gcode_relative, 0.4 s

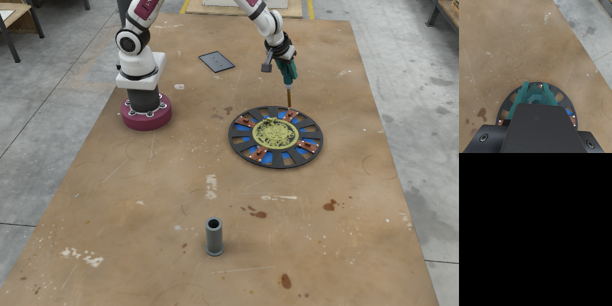R 475 58 924, 32 41 -86, 85 -53 6, 28. Camera 385 -996 1563, -7 72 -69, 100 10 0

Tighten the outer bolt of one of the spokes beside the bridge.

G91 G1 X-2.5 Y-1.9 Z-3.8 A0.5 B-0.5 C-0.1 S0.0
